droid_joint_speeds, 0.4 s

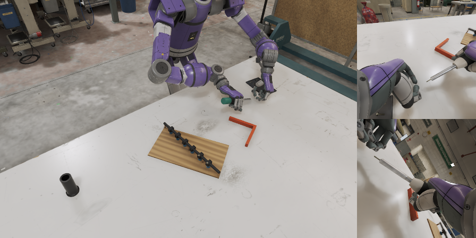R joints 84 37 -91 114 -15 -80 71, 551 -94 792, 52 -28 -81, 85 29 44, 0, tips 35 64 103, 20 37 68, 5 36 68, -9 33 62. L joints 59 38 -39 107 48 -68 55, 507 84 779, -21 -50 -84, -97 0 24, 0, tips 18 -37 106, 18 -58 108, 6 -43 72, -10 -40 64. Torso joints 369. Base. Camera 1149 -800 1596, -61 39 -69, 53 85 1

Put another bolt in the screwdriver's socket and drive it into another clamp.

[0.27, 0.21, 0.06, 0.14, 0.36, -0.28, -0.45, 1.00, 0.000, 0.000, 0.000, 0.000, 0.000, 0.000, 0.000, 0.000, 0.000, 0.000, 0.000, 0.000, 0.04, 0.17, -0.06, 0.12, -0.03, 0.02, -0.33, 0.97, 0.000, 0.000, 0.000, 0.000, 0.000, 0.000, 0.000, 0.000, 0.003, 0.000, 0.000, 0.000, 0.001, 0.000, 0.000, 0.000]
